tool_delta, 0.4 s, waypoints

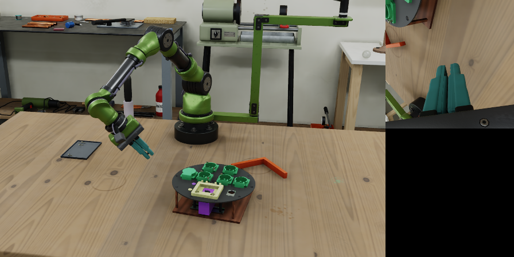R -135 609 1365, 62 76 18, -71 65 -27, 6. Camera 1466, 0 36 93, 100 -1 0

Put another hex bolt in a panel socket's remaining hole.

R553465520515505453509
